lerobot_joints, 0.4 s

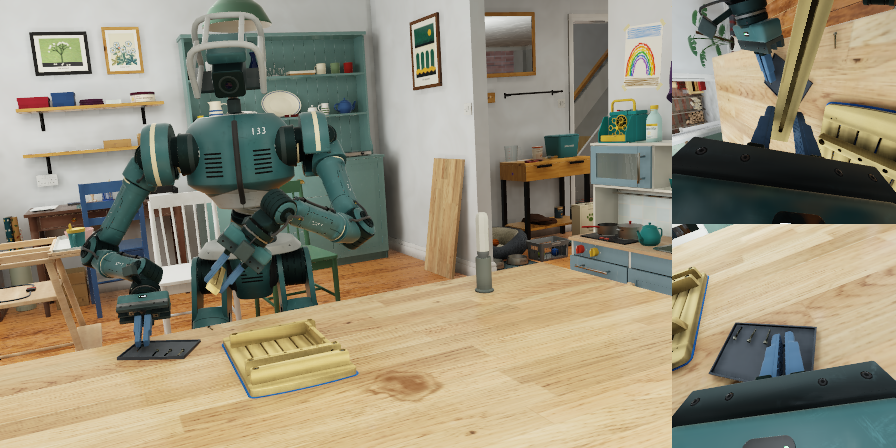R joints -4 37 -28 114 -13 -43 -129, 475 -225 28, 86 6 -50, 7 -100 0, 6. L joints 43 11 -41 87 69 -80 47, 484 -55 139, 0 -70 -71, 0 71 -70, 27. Torso joints 385. Base. Camera 1741 74 447, -98 11 -16, 12 99 -8
{"right_j1.pos": -4.2, "right_j2.pos": 37.0, "right_j3.pos": -28.3, "right_j4.pos": 114.3, "right_j5.pos": -12.9, "right_j6.pos": -43.5, "right_j7.pos": -128.8, "right_grip.pos": 5, "left_j1.pos": 43.2, "left_j2.pos": 11.5, "left_j3.pos": -41.3, "left_j4.pos": 87.1, "left_j5.pos": 68.7, "left_j6.pos": -79.9, "left_j7.pos": 47.4, "left_grip.pos": 24, "t1.pos": 385.2, "forward.pos": 0.0, "left.pos": 0.0, "turn_left.pos": 0.0}

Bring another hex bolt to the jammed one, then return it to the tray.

{"right_j1.pos": -4.1, "right_j2.pos": 35.9, "right_j3.pos": -28.0, "right_j4.pos": 112.4, "right_j5.pos": -13.1, "right_j6.pos": -42.0, "right_j7.pos": -129.4, "right_grip.pos": 0, "left_j1.pos": 43.2, "left_j2.pos": 11.5, "left_j3.pos": -41.3, "left_j4.pos": 87.1, "left_j5.pos": 68.7, "left_j6.pos": -79.9, "left_j7.pos": 47.3, "left_grip.pos": 0, "t1.pos": 385.3, "forward.pos": 0.0, "left.pos": 0.0, "turn_left.pos": 0.0}
